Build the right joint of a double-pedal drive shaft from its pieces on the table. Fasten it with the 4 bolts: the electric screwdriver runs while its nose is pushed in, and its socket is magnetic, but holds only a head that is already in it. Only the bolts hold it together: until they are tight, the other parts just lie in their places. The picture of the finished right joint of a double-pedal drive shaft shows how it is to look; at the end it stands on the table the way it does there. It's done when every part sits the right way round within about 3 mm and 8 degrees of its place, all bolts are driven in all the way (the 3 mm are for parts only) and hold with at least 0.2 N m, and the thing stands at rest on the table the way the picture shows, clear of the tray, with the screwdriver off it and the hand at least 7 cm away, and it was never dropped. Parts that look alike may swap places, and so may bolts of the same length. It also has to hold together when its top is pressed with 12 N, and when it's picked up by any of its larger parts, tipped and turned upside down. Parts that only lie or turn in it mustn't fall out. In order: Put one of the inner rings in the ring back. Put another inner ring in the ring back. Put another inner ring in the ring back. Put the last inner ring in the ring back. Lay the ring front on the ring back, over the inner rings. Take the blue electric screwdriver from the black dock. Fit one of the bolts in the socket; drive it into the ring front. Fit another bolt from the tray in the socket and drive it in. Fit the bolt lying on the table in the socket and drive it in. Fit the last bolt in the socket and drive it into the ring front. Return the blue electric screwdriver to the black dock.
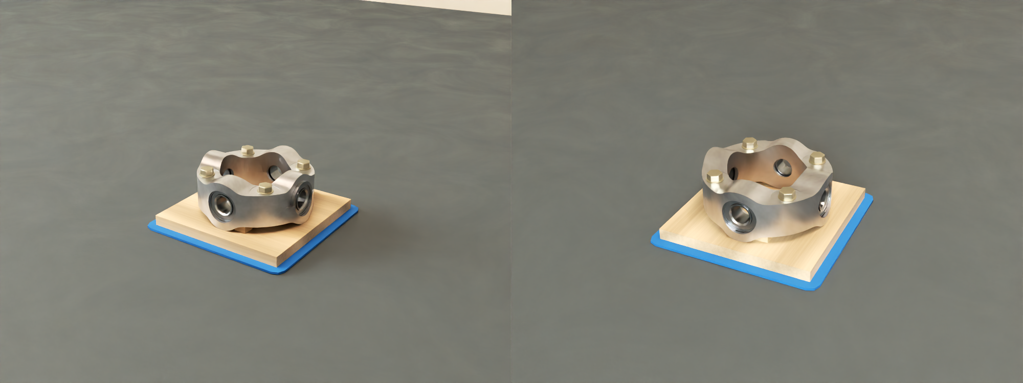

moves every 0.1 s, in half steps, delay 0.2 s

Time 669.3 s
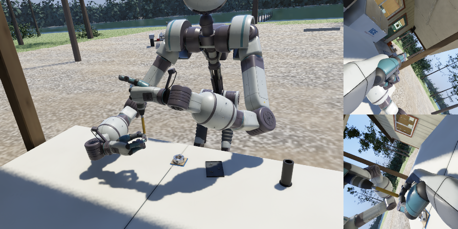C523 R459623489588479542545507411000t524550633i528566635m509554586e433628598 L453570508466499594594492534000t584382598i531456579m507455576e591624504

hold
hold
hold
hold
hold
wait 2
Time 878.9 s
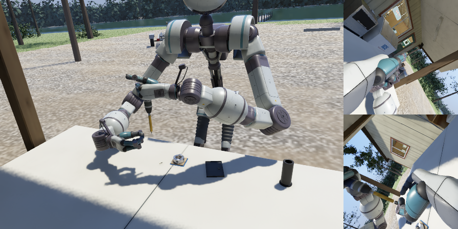C523 R456624489599487510511503401001t524543633i527574635m509554592e424627620 L459573509441499581581493559000t584382598i532456578m507456574e613627507

R445470535496512543500e436438556 L556570522500512500500
R453468535497512549500 L555576518498512500500
R457470535498512551500 L553576514498512500500
R458474533500512551500 L544572512500510498500
R456480533500512551500 L531564507500508498500
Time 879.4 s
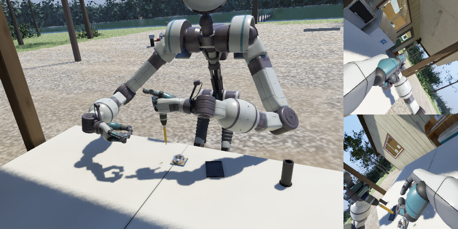C523 R443620495598520502502502400001t524543633i527574635m509554592e411615632 L473589514448499585585493552000t584382598i532456578m507456574e624632517

R458484531501512546500 L519554503
R467492525502510538500 L508544501
R478494517502506528500 L504528499
R491498509500502514500 L502514498
L500504498
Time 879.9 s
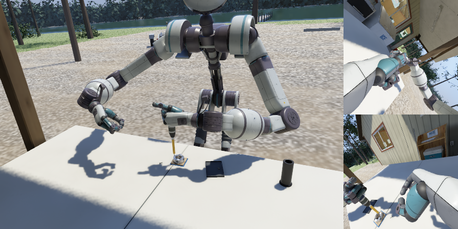C523 R431617503578562492490501401001t524543633i527574635m509554592e398594648 L481606515452499588588493548000t584382598i532456578m507456574e630637526

hold
hold
hold
hold
R500500500
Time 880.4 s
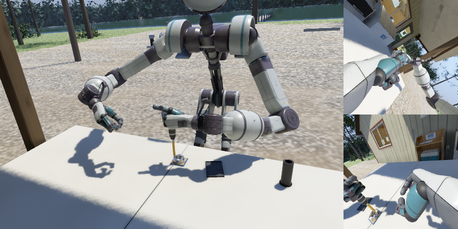C523 R430617504576564492489500401001t524543633i527574635m509554592e398594648 L481607515452499588588492547000t584382598i532456578m507456574e630637526

hold
hold
hold
hold
hold
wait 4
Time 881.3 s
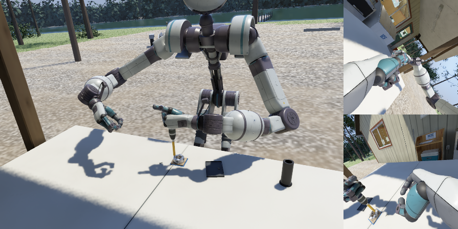C523 R430617504576564492489500401001t524543633i527574635m509554592e398594648 L481607515452499588588492547000t584382598i532456578m507456574e630637526

hold
hold
hold
hold
hold
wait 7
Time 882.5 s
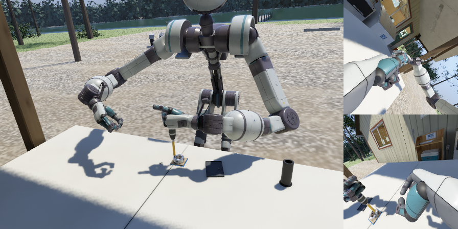C523 R430617504576564492489500401001t524543633i527574635m509554592e398594648 L481607515452499588588492547000t584382598i532456578m507456574e630637526

hold
hold
hold
hold
hold
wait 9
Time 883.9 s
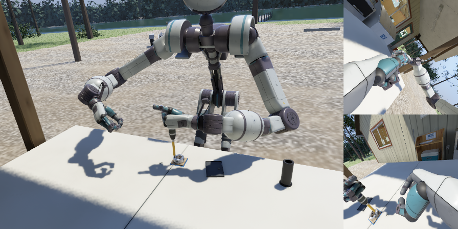C523 R430617504576564492489500401001t524543633i527574635m509554592e398594648 L481607515452499588588492547000t584382598i532456578m507456574e630637526

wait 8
L500500500
L500502500
L500502500
L500502500
L500502500
L500502500
